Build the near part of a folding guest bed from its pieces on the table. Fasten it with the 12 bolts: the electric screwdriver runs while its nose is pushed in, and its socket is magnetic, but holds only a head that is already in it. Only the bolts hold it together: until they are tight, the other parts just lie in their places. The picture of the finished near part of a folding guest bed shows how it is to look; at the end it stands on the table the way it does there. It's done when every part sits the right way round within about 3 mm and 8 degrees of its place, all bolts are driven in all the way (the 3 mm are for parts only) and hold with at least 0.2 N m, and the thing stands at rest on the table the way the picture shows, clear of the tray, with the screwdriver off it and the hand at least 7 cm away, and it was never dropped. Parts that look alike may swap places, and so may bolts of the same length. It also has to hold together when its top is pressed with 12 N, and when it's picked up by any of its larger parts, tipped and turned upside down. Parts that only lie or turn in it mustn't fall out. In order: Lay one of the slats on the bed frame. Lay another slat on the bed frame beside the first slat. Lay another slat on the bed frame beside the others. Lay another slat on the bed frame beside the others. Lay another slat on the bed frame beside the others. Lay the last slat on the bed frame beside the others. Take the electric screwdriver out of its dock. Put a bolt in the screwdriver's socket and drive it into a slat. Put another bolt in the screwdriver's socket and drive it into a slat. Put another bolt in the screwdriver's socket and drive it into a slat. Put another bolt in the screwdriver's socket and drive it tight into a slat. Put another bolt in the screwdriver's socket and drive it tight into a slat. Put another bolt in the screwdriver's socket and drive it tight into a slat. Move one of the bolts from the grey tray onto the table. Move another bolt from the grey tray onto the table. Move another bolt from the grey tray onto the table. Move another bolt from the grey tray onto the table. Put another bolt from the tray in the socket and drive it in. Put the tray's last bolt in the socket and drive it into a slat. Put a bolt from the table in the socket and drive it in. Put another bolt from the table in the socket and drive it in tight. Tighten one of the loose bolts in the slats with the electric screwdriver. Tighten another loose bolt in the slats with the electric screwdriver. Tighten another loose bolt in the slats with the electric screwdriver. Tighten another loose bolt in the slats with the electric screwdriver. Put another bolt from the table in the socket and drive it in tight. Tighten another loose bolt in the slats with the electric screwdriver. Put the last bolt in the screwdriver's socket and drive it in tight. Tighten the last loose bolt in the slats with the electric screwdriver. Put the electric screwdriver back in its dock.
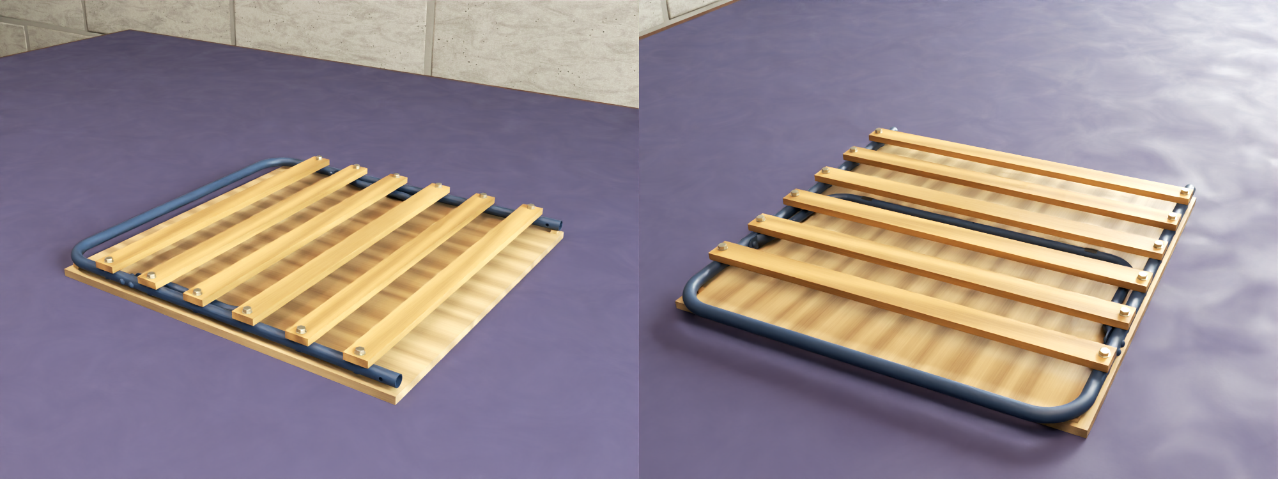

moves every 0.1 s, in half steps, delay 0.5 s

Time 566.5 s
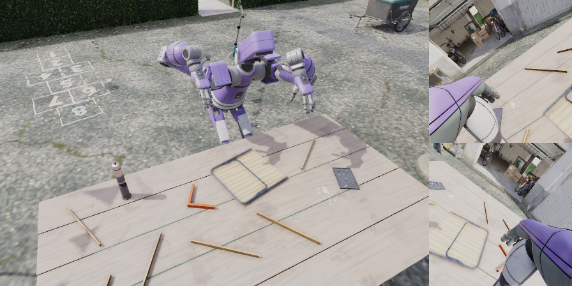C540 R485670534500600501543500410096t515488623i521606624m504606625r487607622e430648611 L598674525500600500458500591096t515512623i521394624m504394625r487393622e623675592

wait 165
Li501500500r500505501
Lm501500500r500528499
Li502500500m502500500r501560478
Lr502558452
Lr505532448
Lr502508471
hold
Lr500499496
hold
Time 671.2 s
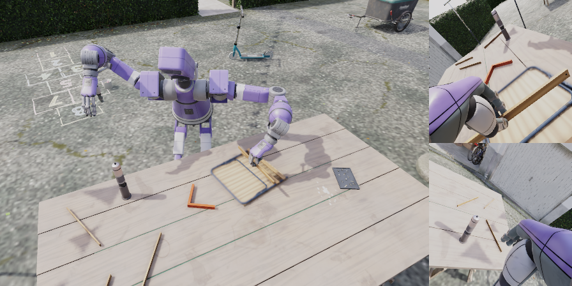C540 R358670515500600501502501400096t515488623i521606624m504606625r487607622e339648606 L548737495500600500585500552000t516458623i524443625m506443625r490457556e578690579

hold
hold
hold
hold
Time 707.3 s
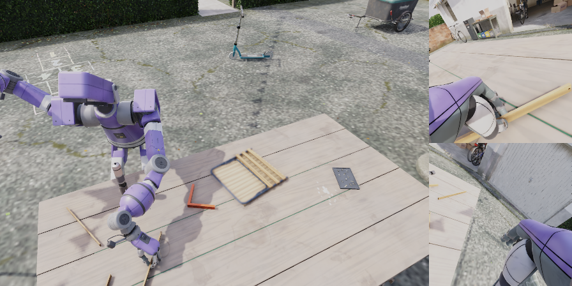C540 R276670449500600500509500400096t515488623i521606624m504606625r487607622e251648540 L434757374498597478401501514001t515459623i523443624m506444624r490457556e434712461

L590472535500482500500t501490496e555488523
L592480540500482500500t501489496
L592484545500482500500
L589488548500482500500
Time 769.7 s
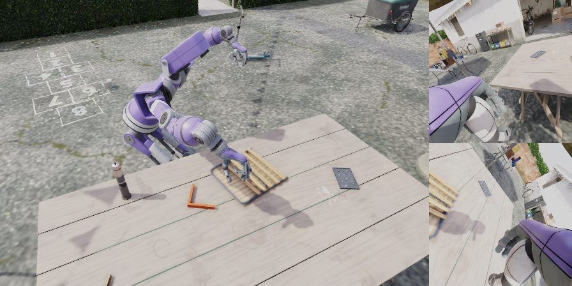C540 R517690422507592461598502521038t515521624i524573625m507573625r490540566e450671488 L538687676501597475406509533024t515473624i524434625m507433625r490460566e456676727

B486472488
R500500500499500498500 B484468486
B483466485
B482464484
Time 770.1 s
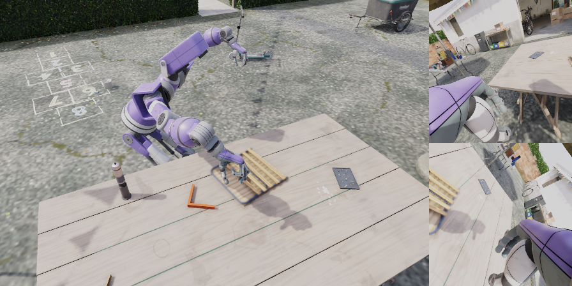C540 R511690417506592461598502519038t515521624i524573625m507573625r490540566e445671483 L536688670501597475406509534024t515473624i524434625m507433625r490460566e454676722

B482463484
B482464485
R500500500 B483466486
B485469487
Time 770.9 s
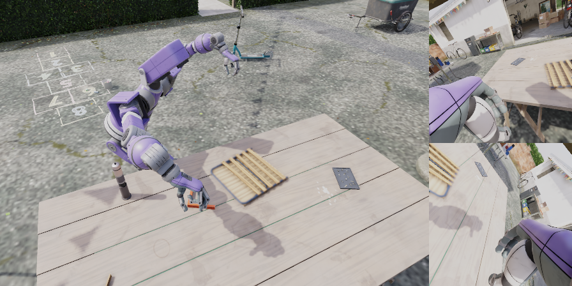C540 R473690385504592460599501511038t515521624i524573625m507573625r490540566e412672457 L519687636499597476410509542024t515473624i524434625m507433625r490460566e442676695

B497494497
B499496499
B498494498
B496488495
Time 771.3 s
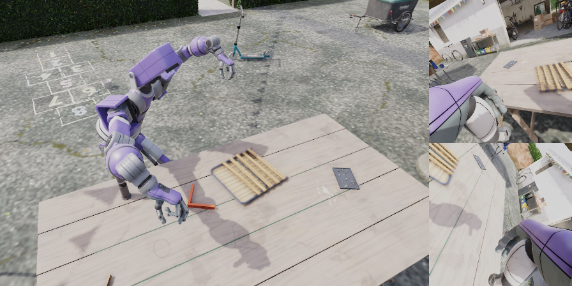C540 R459690375502592460600501508038t515521624i524573625m507573625r490540566e400672449 L513687624498597476411509544024t515473624i524434625m507433625r490460566e437676685

B494482492
B492476491
B491472489
B489468487
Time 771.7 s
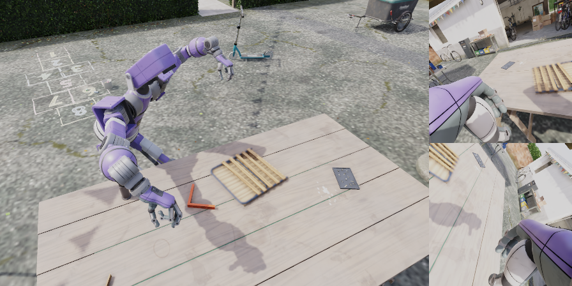C540 R456690373502591460600501507038t515521624i524573625m507573625r490540566e398672447 L511688622498597475411509545024t515473624i524434625m507433625r490460566e436676683

B489466487
B488464486
B487463485
B487464485
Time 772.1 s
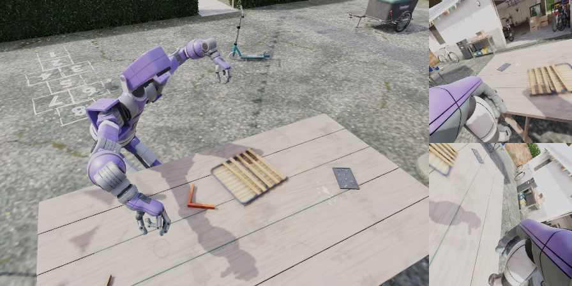C540 R444690364501591460600501504038t515521624i524573625m507573625r490540566e388672439 L506688611497597475412509547024t515473624i524434625m507433625r490460566e433676674

B488465486
B489467487
B491470489
B492474490
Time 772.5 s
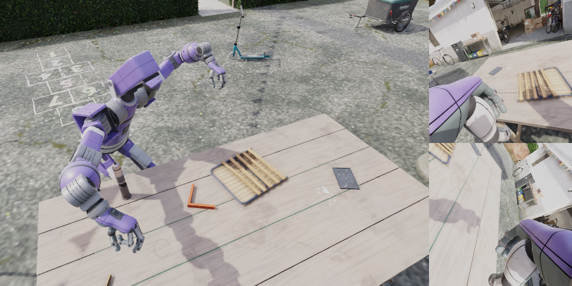C540 R424690349499592460600501500038t515521624i524573625m507573625r490540566e371672426 L497688593496597476415509551024t515473624i524434625m507433625r490460566e426676660

B493479491
B494484493
B496489496
hold
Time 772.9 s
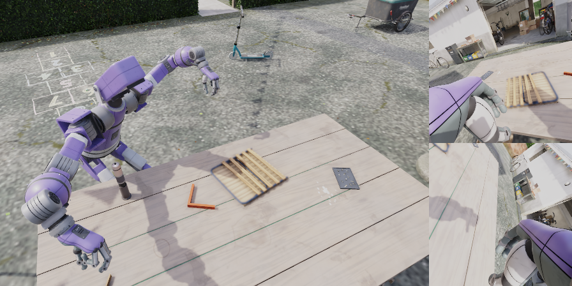C540 R406690336498592460600501496038t515521624i524573625m507573625r490540566e356672415 L487687577495597476417509554024t515473624i524434625m507433625r490460566e420676647

hold
hold
hold
hold
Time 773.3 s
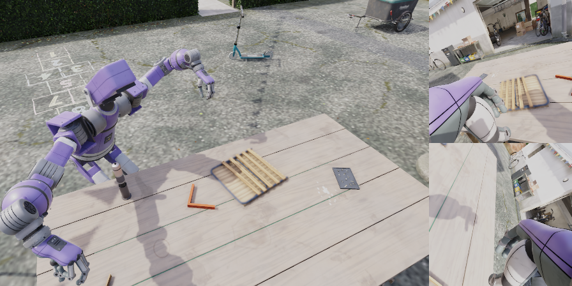C540 R396690330497592460600501494038t515521624i524573625m507573625r490540566e348672410 L482687569495597476418509556024t515473624i524434625m507433625r490460566e416676640

hold
hold
hold
hold
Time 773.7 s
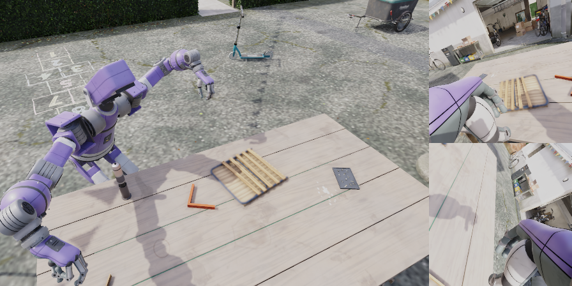C540 R396690330497592460600501494038t515521624i524573625m507573625r490540566e348672410 L483688569495597476418509556024t515473624i524434625m507433625r490460566e416676640

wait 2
R500504500
R500522500
R500544500
R499566498499500498500
R500580500
R500592500
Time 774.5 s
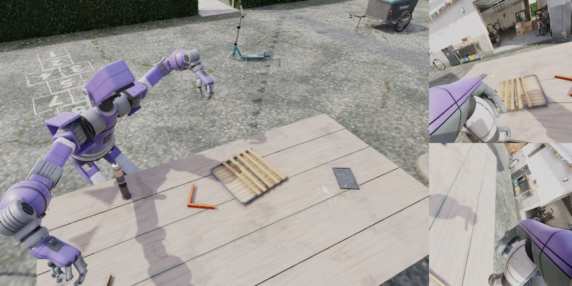C540 R396690330497592460600501494038t515521624i524573625m507573625r490540566e347672410 L482687569495597476418509556024t515473624i524434625m507433625r490460566e416676640

R501596502500500500500
R501596502
R498596501
R498594501
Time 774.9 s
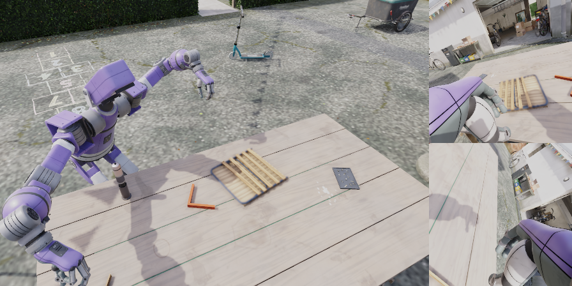C540 R396701329497591459600501494038t515521624i524573625m507573625r490540566e340683408 L482687569495597476418509556024t515473624i524434625m507433625r490460566e416676640

R498590501e482530504
R500580500
R499562498
R500534500
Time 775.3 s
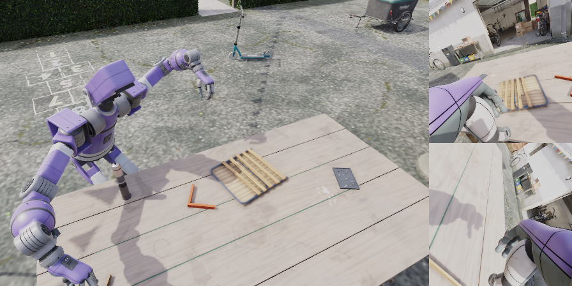C540 R396721330497591459600501494038t515521624i524574625m507573625r490540566e334694408 L482687569495597476418509556024t515473624i524434625m507433625r490460566e416676640

hold
R500500500
hold
hold
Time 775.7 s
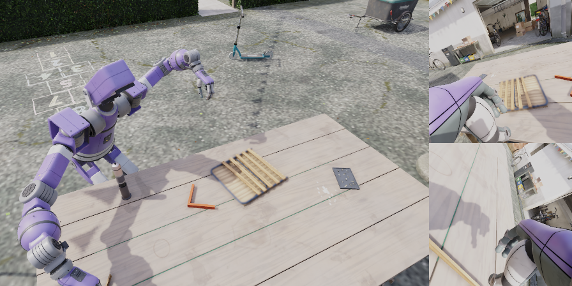C540 R396739330497591459600501494038t515521624i524573625m507573625r490540566e332700409 L482687569495597476418509556024t515473624i524434625m507433625r490460566e416676640

hold
hold
hold
hold
hold
